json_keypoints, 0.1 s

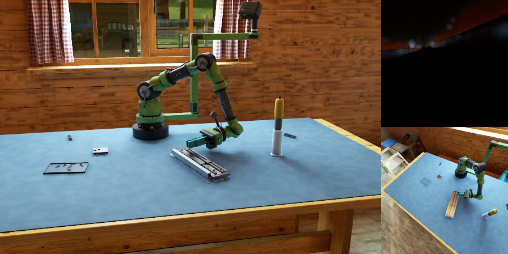R 304 127 48, 28 -95 -14, 96 28 0, 6. Camera 1844 -194 570, -94 20 -28, 20 98 0
{"arm": {"points": [270.7, 240.6, 64.6, 291.8, 122.9, 48.1, 316.7, 130.2, 48.1]}}

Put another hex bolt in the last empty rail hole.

{"arm": {"points": [270.7, 240.6, 62.8, 294.6, 123.7, 46.1, 313.8, 129.4, 46.1]}}
